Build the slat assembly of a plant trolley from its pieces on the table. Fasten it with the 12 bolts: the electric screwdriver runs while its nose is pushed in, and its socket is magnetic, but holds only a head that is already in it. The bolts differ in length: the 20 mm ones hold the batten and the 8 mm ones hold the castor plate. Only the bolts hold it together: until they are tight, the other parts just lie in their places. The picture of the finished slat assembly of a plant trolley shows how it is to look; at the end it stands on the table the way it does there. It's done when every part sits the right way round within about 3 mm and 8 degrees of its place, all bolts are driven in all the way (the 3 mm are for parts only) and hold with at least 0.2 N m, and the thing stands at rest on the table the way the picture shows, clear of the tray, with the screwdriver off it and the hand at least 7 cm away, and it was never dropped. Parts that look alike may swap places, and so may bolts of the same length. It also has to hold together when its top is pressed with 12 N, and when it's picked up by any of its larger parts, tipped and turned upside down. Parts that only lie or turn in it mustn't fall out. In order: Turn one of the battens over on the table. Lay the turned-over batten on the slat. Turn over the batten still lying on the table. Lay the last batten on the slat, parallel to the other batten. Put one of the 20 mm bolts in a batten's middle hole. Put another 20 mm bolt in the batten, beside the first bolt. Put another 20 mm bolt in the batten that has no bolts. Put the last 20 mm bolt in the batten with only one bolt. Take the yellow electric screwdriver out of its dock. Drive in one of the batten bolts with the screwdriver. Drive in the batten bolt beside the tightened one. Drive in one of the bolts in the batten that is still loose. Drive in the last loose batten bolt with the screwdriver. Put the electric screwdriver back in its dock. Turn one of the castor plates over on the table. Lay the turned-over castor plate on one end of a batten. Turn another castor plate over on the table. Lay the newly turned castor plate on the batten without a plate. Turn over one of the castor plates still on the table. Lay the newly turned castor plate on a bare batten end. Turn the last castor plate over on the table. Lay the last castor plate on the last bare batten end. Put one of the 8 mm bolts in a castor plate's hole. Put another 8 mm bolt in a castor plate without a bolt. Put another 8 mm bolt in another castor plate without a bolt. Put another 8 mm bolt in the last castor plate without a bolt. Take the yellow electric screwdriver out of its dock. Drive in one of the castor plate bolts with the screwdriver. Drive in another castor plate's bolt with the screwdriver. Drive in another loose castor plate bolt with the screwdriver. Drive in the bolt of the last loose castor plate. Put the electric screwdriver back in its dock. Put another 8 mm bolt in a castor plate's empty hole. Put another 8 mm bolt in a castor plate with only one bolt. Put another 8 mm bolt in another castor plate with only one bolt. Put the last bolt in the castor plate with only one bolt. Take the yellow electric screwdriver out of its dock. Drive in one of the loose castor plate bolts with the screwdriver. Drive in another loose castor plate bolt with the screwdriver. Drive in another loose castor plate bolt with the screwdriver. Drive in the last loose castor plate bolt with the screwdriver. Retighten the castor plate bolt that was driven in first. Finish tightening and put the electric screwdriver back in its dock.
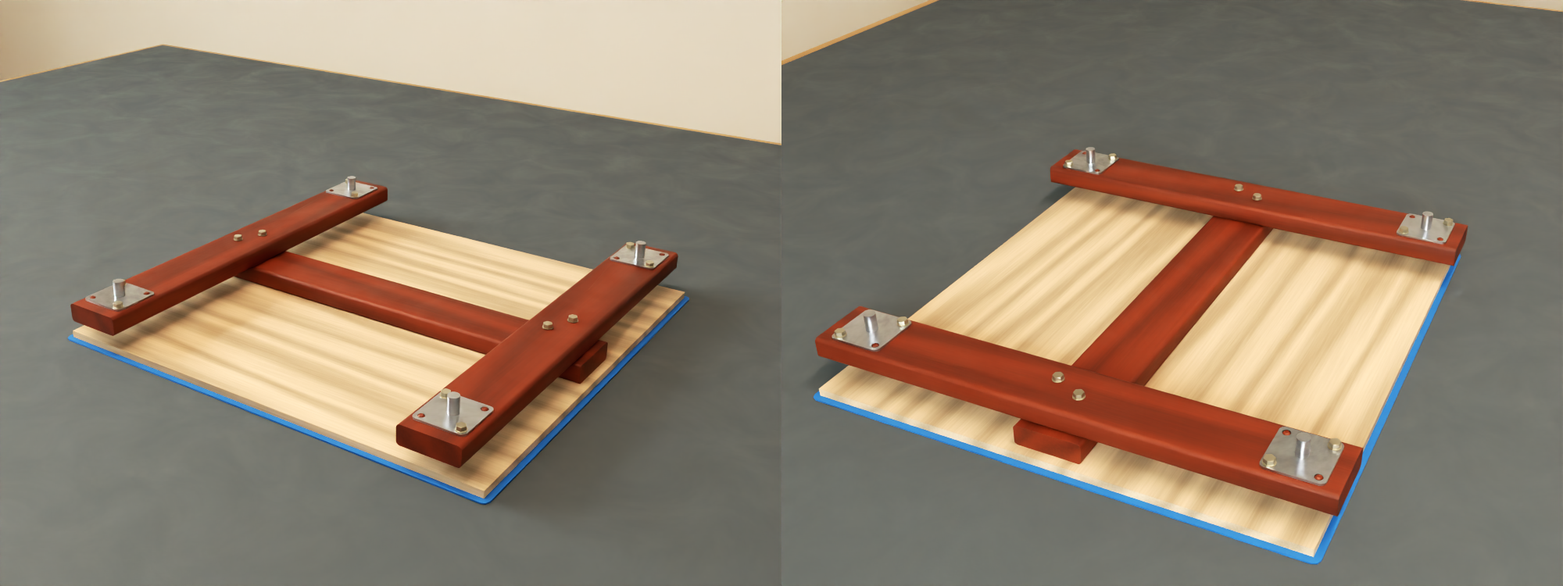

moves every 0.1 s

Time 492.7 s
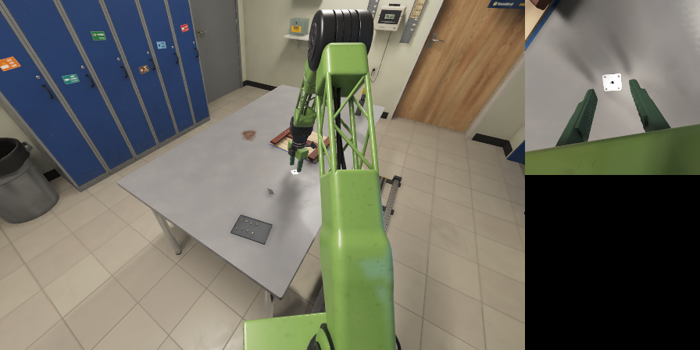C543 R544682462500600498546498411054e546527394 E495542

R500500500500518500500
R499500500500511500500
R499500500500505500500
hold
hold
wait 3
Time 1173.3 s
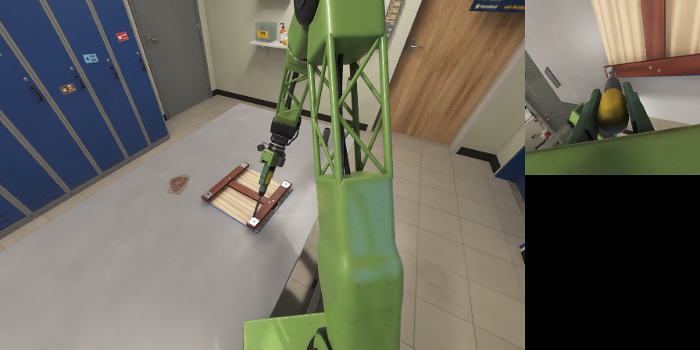C543 R502650396469586458550552569034e532500363 E495542

R497498496503500499500
R497498496503500498500
R498499496503500498500
R498499497502500499500
R498498496502500499500
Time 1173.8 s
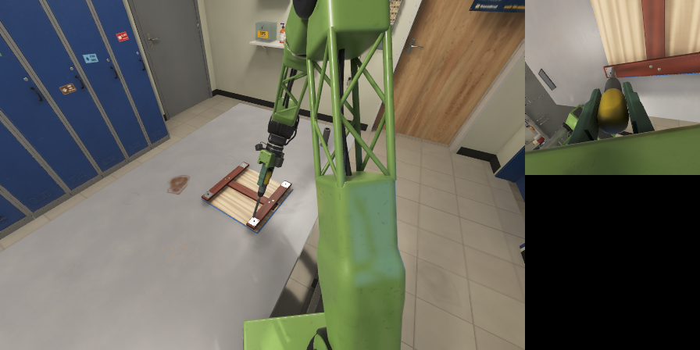C543 R501648395472589463551546572034e531496358 E495542

R497498496503500498500
R497498496503500498500
R498499497503500498500
R498499496503500498500
R498498496503500498500
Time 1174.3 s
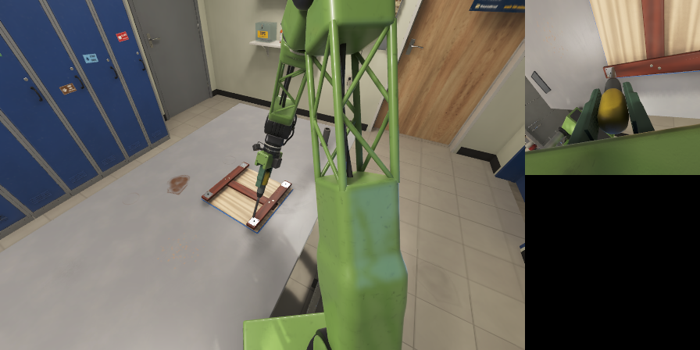C543 R500647393475592468553540575034e529493353 E495542

R498499496503500498500
R498499497503500498500
R497499497502500498500
R497499497502500498500
R498499496503500498500
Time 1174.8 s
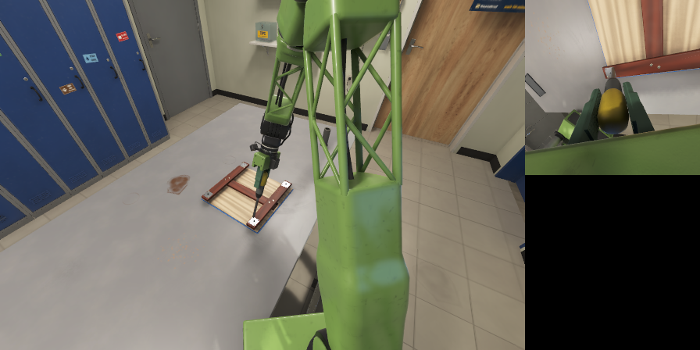C543 R499646391479594474555533577034e527491349 E495542

R498499496503500499500
R497499497503500498500
R497499497503500498500
R497499497503500498500
R498500496503500499500
